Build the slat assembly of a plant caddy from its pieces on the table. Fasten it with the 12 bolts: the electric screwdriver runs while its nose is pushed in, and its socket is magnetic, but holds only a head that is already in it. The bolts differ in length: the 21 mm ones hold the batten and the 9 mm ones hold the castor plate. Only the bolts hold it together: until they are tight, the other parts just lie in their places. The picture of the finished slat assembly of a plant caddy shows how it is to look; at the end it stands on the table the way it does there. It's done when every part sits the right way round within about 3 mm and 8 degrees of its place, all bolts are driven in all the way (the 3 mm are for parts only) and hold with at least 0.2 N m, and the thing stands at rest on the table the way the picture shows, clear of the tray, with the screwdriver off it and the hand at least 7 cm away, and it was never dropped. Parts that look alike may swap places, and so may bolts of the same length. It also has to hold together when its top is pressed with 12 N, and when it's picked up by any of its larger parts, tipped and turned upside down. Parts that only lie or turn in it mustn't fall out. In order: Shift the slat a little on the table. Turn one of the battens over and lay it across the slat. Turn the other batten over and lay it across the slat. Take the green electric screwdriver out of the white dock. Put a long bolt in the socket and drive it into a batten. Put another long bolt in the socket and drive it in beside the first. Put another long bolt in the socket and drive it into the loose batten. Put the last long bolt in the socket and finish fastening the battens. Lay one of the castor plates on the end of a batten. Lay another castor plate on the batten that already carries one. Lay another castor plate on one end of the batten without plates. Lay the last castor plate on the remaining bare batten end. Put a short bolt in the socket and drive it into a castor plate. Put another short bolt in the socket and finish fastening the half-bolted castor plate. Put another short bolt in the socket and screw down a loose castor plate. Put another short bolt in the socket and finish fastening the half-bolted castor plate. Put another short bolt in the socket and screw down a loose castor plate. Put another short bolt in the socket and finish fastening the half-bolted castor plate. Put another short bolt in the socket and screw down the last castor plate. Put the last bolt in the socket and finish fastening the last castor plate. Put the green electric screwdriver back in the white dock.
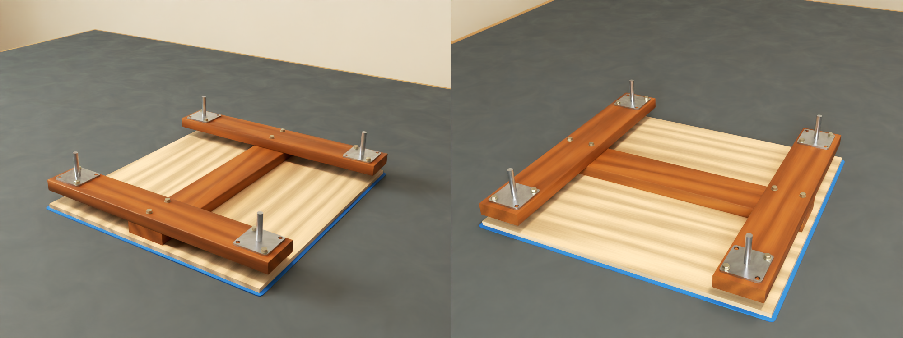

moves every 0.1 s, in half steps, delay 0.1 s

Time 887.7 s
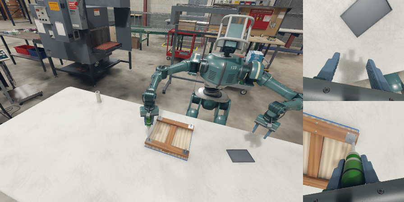C534 R503665426499600498401499483031e523605499 L681670414500600501436499577056e747623447

R500506502
R500510502
R500512502
R500512502
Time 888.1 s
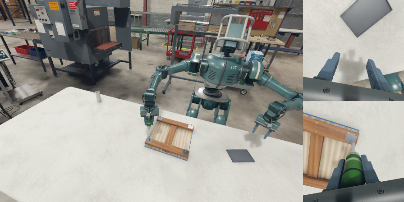C534 R503665426499600498401499483031e523606499 L681670414500600501436499577056e747623447

R500512502
R500512502
hold
hold
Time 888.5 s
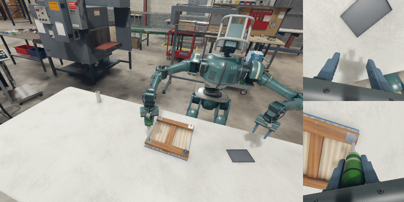C534 R503665426499600498401499483031e523606499 L681670414500600501436499577056e747623447

hold
hold
R500512502
hold
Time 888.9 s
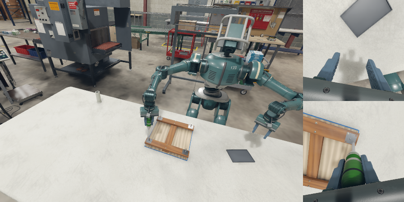C534 R503665426499600498401499483031e523606499 L681670414500600501436499576056e747623447

hold
hold
hold
hold
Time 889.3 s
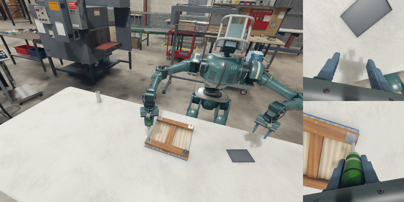C534 R503666426499600498401499483031e523606499 L681670414500600501436499577056e747623447

R500512502
hold
hold
hold
